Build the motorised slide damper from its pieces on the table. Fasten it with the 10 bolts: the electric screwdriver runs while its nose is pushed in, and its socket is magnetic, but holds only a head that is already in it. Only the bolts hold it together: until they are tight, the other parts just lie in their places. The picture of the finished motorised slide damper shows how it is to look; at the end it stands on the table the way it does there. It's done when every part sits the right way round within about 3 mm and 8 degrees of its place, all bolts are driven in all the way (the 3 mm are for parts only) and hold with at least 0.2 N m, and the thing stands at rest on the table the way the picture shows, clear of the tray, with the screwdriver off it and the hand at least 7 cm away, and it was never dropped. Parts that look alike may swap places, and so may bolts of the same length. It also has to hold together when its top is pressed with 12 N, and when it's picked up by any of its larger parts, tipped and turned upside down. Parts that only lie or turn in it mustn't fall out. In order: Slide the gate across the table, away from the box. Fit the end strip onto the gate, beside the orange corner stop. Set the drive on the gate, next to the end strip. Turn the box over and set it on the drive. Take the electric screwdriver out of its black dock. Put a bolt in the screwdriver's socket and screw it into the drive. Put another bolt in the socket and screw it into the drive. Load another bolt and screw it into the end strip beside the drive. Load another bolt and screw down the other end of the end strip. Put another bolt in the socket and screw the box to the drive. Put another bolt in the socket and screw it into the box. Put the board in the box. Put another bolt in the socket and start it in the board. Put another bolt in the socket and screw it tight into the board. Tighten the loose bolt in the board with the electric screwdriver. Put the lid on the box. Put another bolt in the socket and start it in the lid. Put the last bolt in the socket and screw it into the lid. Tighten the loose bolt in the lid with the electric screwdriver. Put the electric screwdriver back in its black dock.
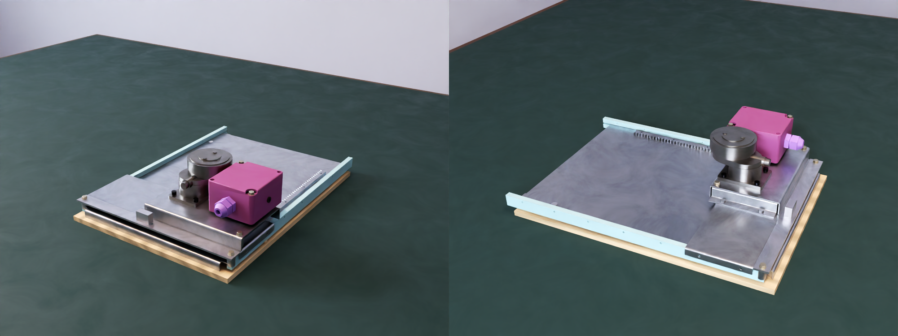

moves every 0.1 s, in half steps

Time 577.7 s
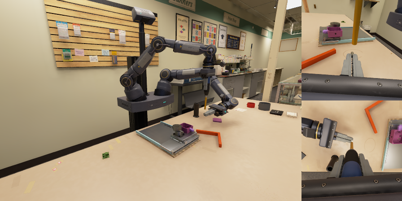C514 R584537468499600500426500433032e509464485 L583580467407521469468499595002e607514534

hold
hold
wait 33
R496502499
R494514498
R495524497
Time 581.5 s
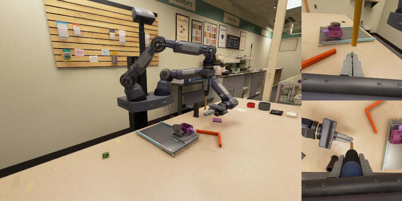C514 R584539467499600500426500433032e509464485 L583580467407522469469499595002e608513534

R496522499
R496514499
R497508500
R497506500
R497504500
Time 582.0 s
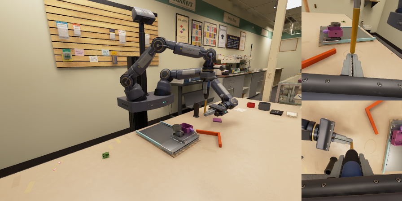C514 R584543467499600500426500433032e510465485 L583581467407522469468499595002e608513534

R496506499 L497496500499500502500
R497506500
R497508500
R496510502
R496510502
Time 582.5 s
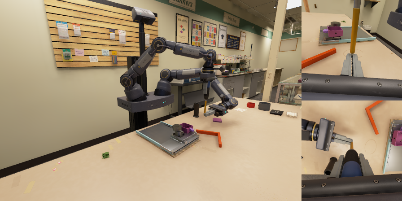C514 R584544467499600500426500433032e510465485 L583581467407522469468499595001e608514534

hold
R494506501
hold
hold
hold
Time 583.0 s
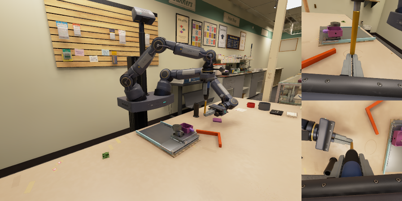C514 R584545467499600500426499433032e510465485 L583581467407522470469499595001e608514534

hold
hold
R497504500500500500500
R497506500 L497494500499500502513
R497504500
